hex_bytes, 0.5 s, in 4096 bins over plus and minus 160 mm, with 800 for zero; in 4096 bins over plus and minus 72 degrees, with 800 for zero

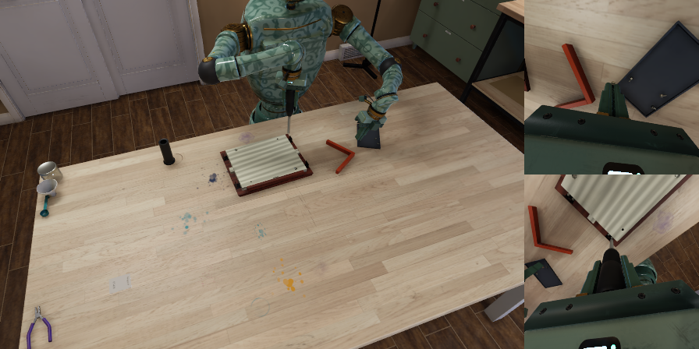R 97 823 1114, 0 100 0, -98 0 20, 33. L 390 981 1089, -30 95 1, 92 28 28, 2. Base. Camera 1030, -1 74 67, 100 1 0

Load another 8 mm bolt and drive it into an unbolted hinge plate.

800800800800800800FFF8A253D7F5A4E905529FFF800800800
